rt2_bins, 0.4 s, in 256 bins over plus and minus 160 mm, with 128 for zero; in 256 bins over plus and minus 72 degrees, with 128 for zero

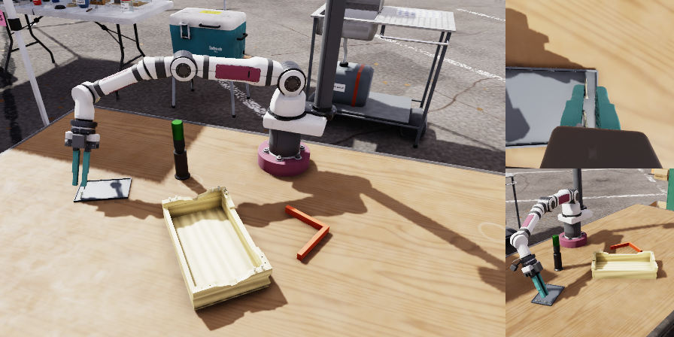R 353 -508 45, 48 4 -88, 35 -93 14, 12. Camera 1044 201 688, -79 -23 -56, -29 96 2

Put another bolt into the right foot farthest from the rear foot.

0 128 128 126 128 128 128 216
